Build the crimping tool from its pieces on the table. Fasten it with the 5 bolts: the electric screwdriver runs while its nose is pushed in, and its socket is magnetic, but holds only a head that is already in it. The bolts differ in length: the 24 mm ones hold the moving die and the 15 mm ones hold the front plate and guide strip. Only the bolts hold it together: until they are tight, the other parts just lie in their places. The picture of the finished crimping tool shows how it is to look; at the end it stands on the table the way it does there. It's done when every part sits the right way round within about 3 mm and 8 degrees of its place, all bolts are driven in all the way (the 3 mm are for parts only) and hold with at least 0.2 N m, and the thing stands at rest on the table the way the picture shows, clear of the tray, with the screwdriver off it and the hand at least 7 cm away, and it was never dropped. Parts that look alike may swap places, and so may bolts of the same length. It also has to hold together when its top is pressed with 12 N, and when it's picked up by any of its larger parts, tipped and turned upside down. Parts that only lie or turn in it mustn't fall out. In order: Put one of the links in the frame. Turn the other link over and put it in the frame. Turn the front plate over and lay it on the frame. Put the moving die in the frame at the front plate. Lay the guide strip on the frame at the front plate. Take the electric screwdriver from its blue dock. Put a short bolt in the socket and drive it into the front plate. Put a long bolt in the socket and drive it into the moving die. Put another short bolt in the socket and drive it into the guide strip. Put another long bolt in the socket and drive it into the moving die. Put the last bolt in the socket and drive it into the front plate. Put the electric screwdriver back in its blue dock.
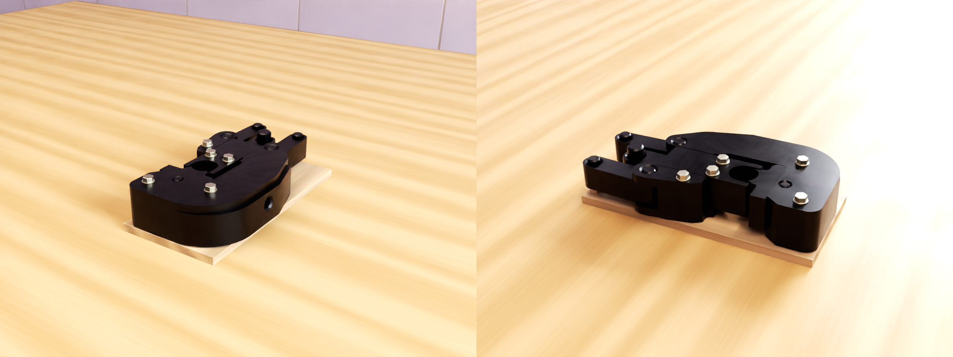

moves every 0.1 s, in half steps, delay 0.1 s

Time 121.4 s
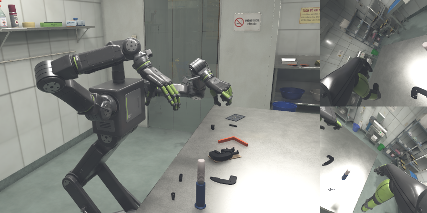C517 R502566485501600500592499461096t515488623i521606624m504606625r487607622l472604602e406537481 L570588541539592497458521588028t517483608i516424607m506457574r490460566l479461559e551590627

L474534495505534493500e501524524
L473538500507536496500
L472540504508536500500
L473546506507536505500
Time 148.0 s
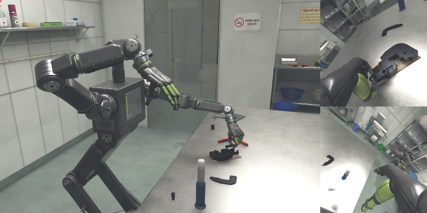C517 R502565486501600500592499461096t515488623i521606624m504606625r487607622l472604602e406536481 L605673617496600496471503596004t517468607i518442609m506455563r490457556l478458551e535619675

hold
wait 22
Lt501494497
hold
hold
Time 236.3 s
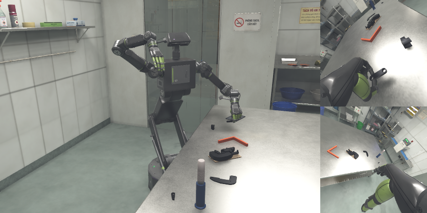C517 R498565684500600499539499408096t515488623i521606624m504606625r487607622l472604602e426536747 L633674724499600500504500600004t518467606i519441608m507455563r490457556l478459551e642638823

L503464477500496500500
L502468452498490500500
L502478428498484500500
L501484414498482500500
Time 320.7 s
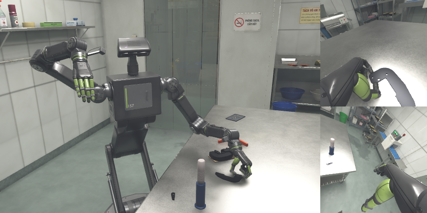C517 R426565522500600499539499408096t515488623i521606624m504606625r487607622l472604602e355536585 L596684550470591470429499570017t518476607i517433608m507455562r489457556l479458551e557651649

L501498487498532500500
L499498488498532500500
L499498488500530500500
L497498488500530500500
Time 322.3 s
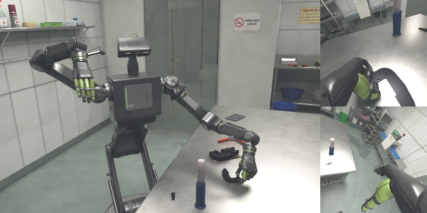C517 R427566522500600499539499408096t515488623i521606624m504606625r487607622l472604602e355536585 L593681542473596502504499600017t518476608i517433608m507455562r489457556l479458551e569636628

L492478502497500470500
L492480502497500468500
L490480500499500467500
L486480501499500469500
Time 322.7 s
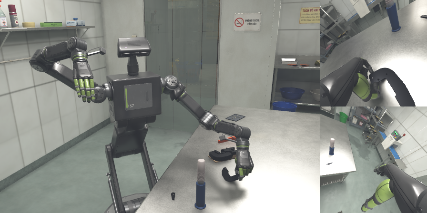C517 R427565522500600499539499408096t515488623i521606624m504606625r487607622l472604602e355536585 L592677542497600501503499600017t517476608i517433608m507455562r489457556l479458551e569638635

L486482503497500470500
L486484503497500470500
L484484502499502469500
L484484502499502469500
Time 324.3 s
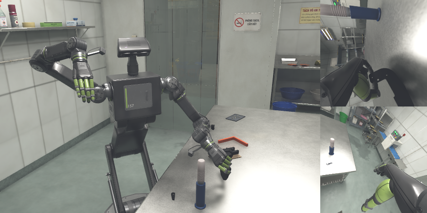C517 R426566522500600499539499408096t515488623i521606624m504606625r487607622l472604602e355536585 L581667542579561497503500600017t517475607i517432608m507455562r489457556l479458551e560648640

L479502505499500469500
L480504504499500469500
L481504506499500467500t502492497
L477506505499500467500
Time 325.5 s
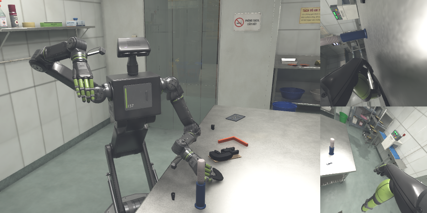C517 R426566522500600499539499408096t515488623i521606624m504606625r487607622l472604602e355536585 L561679543584554497504500600017t517475606i517432608m507455562r489457556l479458551e548655640

L500516502501500512500
L500512502500500510500
L502508502500500508500
hold
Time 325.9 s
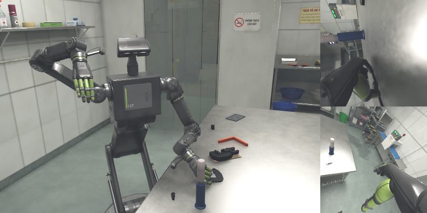C517 R426566522500600499539499408096t515488623i521606624m504606625r487607622l472604602e355536585 L560682543580559498503499600017t517475606i517431609m507455562r489457556l479458551e547656640

hold
Lt502492498
hold
Li502512494
hold
Lt502493498i501511495
Lt501497499i500505498
Lt500501500i500499500
Lt500503500i500497500
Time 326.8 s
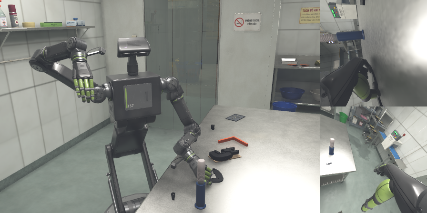C517 R426566522500600499539499408096t515488623i521606624m504606625r487607622l472604602e355536585 L560683543580560498503499600017t517475606i517431609m507455562r489457556l479458551e547655640

Lt499505501i500495500
Lt498508500i499491499m500501504r500502503l500501503
Lt499506500m500501506r500501505l500502505
Li499496499r500501505l500503506
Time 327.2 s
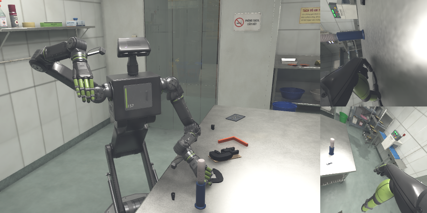C517 R426566522500600499539499408096t515488623i521606624m504606625r487607622l472604602e355536585 L560683543580560497503500600027t516481607i517424608m507456564r489458557l479459553e548655640

Lm500500506r501501506l500502505
Lm500500506r501501505
Lr500501504l500500502
L494494501
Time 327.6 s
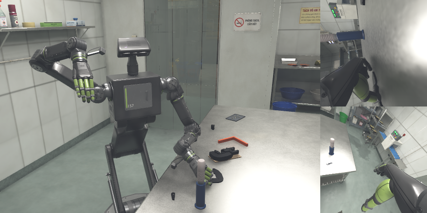C517 R426566522500600499539499408096t515488623i521606624m504606625r487607622l472604602e355536585 L560683543580560497503500600030t516484607i516422608m507456572r490459564l479461558e548655640

L484486502r500501501
L476478501m500500501
L472476504r500500501
L480482504
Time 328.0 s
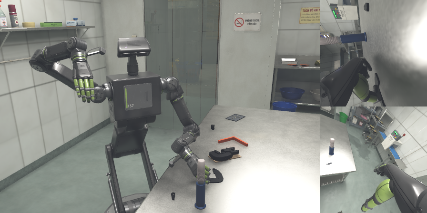C517 R426566522500600499539499408096t515488623i521606624m504606625r487607622l472604602e355536585 L556679543580561497504500600030t516484607i516422608m507456574r490460566l479461559e546656639

L492492502
hold
hold
hold
hold
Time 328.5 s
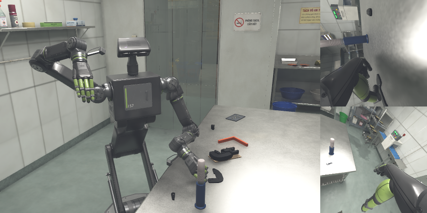C517 R426566522500600499539499408096t515488623i521606624m504606625r487607622l472604602e355536585 L555678543580560497503500600030t516484607i516422608m507456574r490460566l479461559e545656639

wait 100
L500492502t500499500i500501500
L501474504498498502500t500496499i500504499m500500499r500500499l500500499
L501458504495494503500t501494499i501506498m500500497r500500497l500500497
L501454506485488507500t501500500i500501500m500501500r500501500l500500501
L502460510478482513500i500498501r500500501
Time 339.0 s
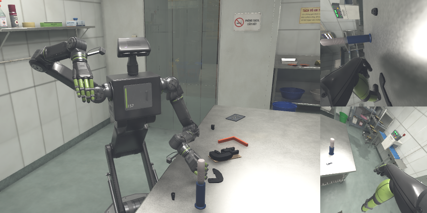C517 R426566522500600499539499408096t515488623i521606624m504606625r487607622l472604602e355536585 L554672544579562498500503600023t516479606i517427606m507456573r490460564l479461557e544656638

L503472514476478513500l500500502
L501482514476476513500
L501486512474476514500
L503488512475476516500
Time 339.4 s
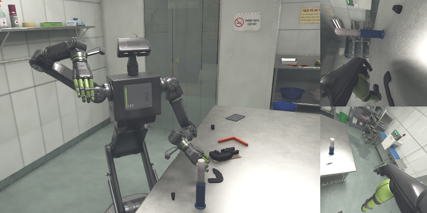C517 R426566522500600499539499408096t515488623i521606624m504606625r487607622l472604602e355536585 L554667546572570498483520597027t517482606i516424608m507457574r490460566l479461560e540659640

L503488512475476516500
L503488514474476514500e481508508
L503488514474476514500
L503490514474476514500
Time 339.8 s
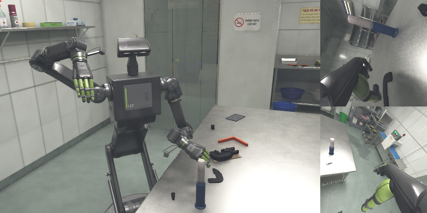C517 R426566522500600499539499408096t515488623i521606624m504606625r487607622l472604602e355536585 L555665548564577496463535586027t517482606i516424608m507457574r490460566l479461560e535660641

L503490514474478514500e487504505
L503490514475478516500e504498501
L505492513475476518500
L511494512478476519500e506498499
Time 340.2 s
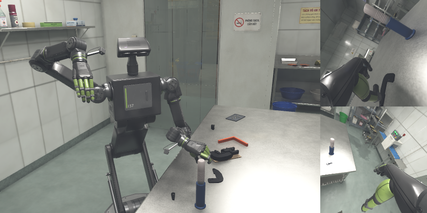C517 R426565522500600499539499408096t515488623i521606624m504606625r487607622l472604602e355536585 L555663551556583491445545571027t517482606i516424608m507457574r490460566l479461560e533661642

L513496513480478521500e514496499
L518498515480478521500
L521502514481478525500
L526506515481480527500
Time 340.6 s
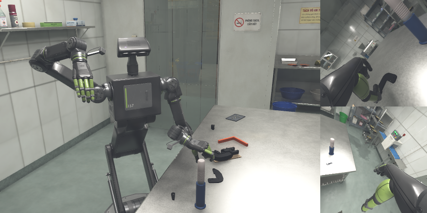C517 R426566522500600499539499408096t515488623i521606624m504606625r487607622l472604602e355536585 L557663553544589486427544553027t517482606i516424608m507457574r490460566l479461560e533661643

L526506517483480526500e502500510
L526506515483480526500e514498507
L526506515481480527500e514498507
L526506515481480527500
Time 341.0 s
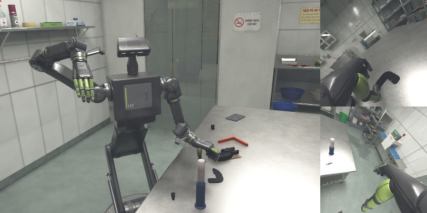C517 R426566522500600499539499408096t515488623i521606624m504606625r487607622l472604602e355536585 L561665556530593480414536537027t517482606i516424608m507457574r490460566l479461560e534661644

L526506515483480526500
L524506515483482526500
L524506517483482526500e499500513
L526506517483480526500e509498512
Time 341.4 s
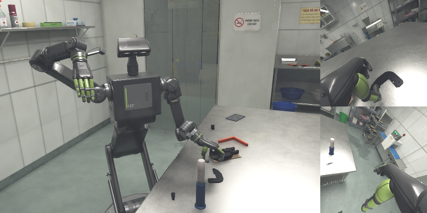C517 R426566522500600499539499408096t515488623i521606624m504606625r487607622l472604602e355536585 L566667558513594469404519518027t517482606i516424608m507457574r490460566l479461560e533662647

L526506515483480524500e511498512
L521506512484482522500
L514504509489488517500
L510504506492492512500
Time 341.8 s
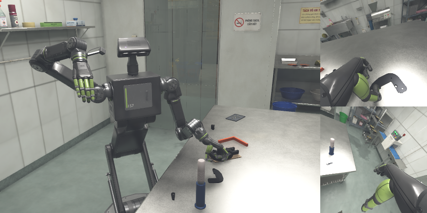C517 R426566522500600499539499408096t515488623i521606624m504606625r487607622l472604602e355536585 L571668561501591459400503503027t517482606i516424608m507457574r490460566l479461560e533662648

L505502505
hold
hold
hold
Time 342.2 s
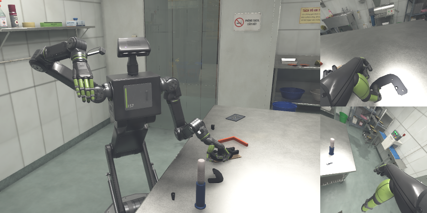C517 R426566522500600499539499408096t515488623i521606624m504606625r487607622l472604602e355536585 L571668561499590457400500501027t517482606i516424608m507457574r490460566l479461560e532662649

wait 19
L502500500
L501512494
L501526487
L500540480e504500499
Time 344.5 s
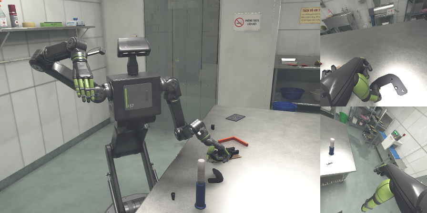C517 R426565522500600499539499408096t515488623i521606624m504606625r487607622l472604602e355536585 L572671560499590457400500501027t517482606i516424608m507457574r490460566l479461560e532662648

L501548475e512498499
L502544479e518496500
L500532484
L500524490
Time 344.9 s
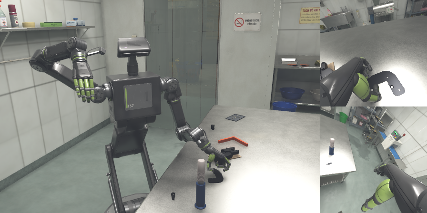C517 R426566522500600499539499408096t515488623i521606624m504606625r487607622l472604602e355536585 L572681555499590457400500501027t517482606i516424608m507457574r490460566l479461560e534662648

L500518492
hold
L500502500
L500500502
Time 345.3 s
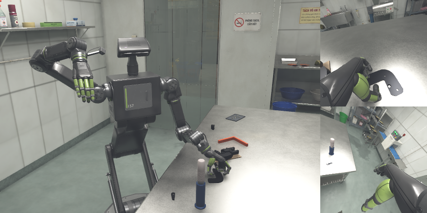C517 R426566522500600499539499408096t515488623i521606624m504606625r487607622l472604602e355536585 L571683554499590457400500501027t517482606i516424608m507457574r490460566l479461560e534662648

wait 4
L500502502
L500506502
L500508500
L500510500t499500500
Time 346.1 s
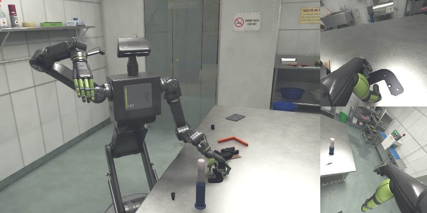C517 R426565522500600499539499408096t515488623i521606624m504606625r487607622l472604602e355536585 L572684554500590457400500501027t517482606i516424607m507457574r490460566l479461560e534662648

hold
Lt500495500i500505500
hold
Lt501488500i501512500
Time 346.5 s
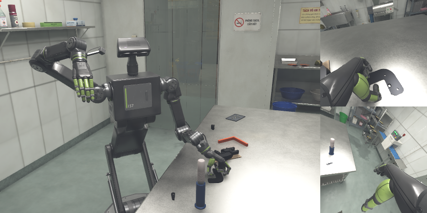C517 R426565522500600499539499408096t515488623i521606624m504606625r487607622l472604602e355536585 L571684554499590457400500501024t517481606i517427607m507457574r490460566l479461560e533662648

Li502512500
L504510501t500497500i500499500
Lt498505500i500501500
Lt498501499i500504498m500499499r500500499l500500499
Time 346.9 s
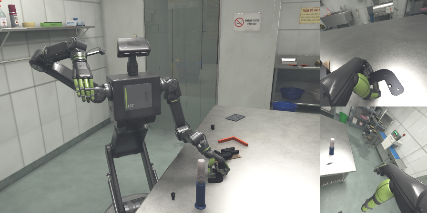C517 R426565522500600499539499408096t515488623i521606624m504606625r487607622l472604602e355536585 L571684554499590456400500501017t518476606i517431607m507457574r490460566l479461560e533662648

Lt498497499i501508498m500500497r500500497l501500497
Lt499494499i502508497
Li501508497m500500497r500500497l501499497
Lt499492498i502511497m500500497r500500497l501500497
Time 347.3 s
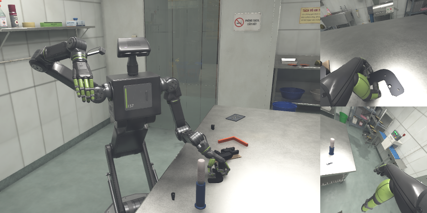C517 R426565522500600499539499408096t515488623i521606624m504606625r487607622l472604602e355536585 L572684554500590457400500501017t519476606i518432607m507457571r490460563l479461557e533662648

L500510500m500500497
Lm500500497r500500497l500500498
Li501511496m500500497r500499497l500500498
Lm500500497
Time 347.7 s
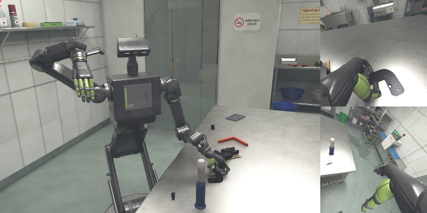C517 R426565522500600499539499408096t515488623i521606624m504606625r487607622l472604602e355536585 L572684554500590456400500501016t519476606i518433608m507457568r490460560l479461554e533662648

Lm500500497r500499497l500499498
Lm500500497
Lm500499498r500499498e388514466
Ll500499499
